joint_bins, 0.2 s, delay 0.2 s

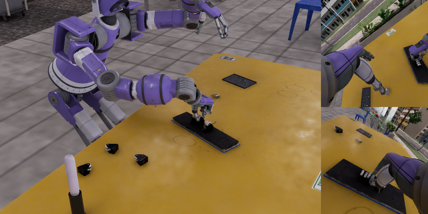R joints 105 27 -60 55 101 -74 -51, 643 -102 64, -9 12 -99, 32 94 9, 6, tips 16 31 124, 16 60 126, 7 45 63, -10 43 56. L joints 125 25 -45 95 56 -116 49, 572 108 341, 0 0 -100, -100 0 0, 96, tips 15 12 123, 21 -106 124, 4 -106 125, -13 -107 122. Torso joints 304. Base. Camera 1310 -1400 905, -49 73 -48, 84 54 -3

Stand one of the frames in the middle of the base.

127 128 128 128 128 129 128 0 128 128 128 128 128 128 128 128 128 128 128 128 128 128 128 128 128 128 128 255 128 128 128 128 128 128 128 128 128 128 128 128 128 128 128 128
